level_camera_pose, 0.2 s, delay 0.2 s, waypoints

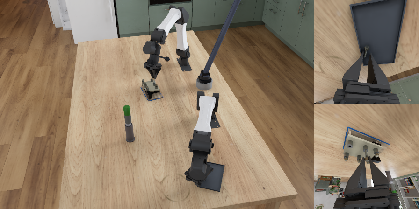R -52 974 1577, -21 91 -35, 84 -1 -54, 13. L 162 1045 856, 0 100 2, 80 1 -60, 18. Camera 1064, -2 60 80, 100 4 0
R487744644479591465584499446013 L541761464500600502580501440018

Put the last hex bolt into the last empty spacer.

R487745644479591465584499446010 L541761464500600501580501440017
